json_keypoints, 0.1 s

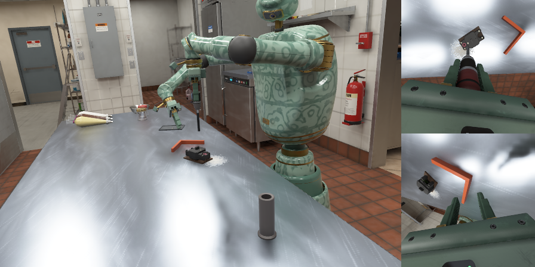R 493 -311 91, -16 55 -82, -10 -83 -54, 38. L 474 -1 279, 1 -1 -100, -29 -96 0, 34. Base. Camera 804 1164 480, -27 -92 -28, -95 30 -8
{"right": {"points": [511.5, -377.1, 189.4, 495.5, -286.6, 107.0, 489.6, -335.1, 75.4]}, "left": {"points": [472.0, -0.6, 399.5, 466.0, -26.8, 279.5, 481.5, 24.5, 279.5]}, "base": [0.0, 0.0, 0.000]}

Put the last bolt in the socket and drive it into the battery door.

{"right": {"points": [502.9, -416.4, 193.2, 502.6, -334.8, 100.9, 478.0, -378.9, 78.6]}, "left": {"points": [471.7, -0.4, 400.4, 467.2, -21.8, 280.5, 479.8, 19.9, 280.5]}}
